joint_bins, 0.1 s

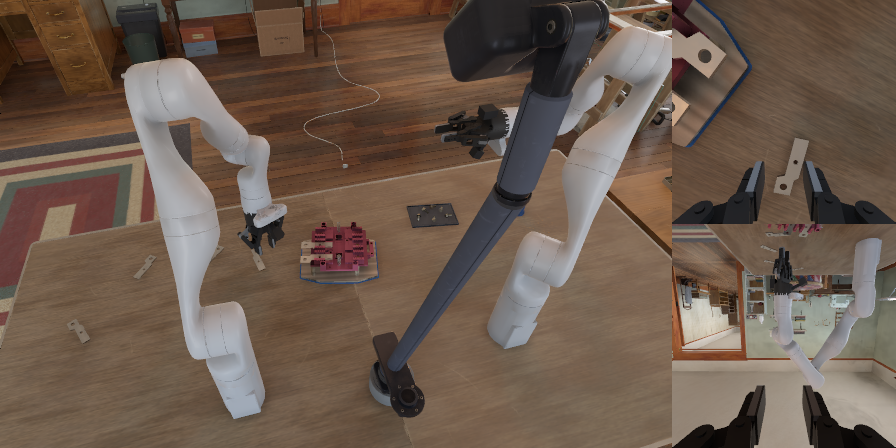R joints -48 39 -20 105 -57 100 -37, 428 -272 367, 1 100 -1, -100 1 0, 33. L joints 2 31 -19 113 15 39 124, 430 221 92, -3 0 -100, -44 90 1, 34. Camera -408 223 989, 68 -17 -71, -25 -97 -1

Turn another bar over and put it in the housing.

128 128 128 128 128 128 128 98 122 131 128 127 128 127 146 102
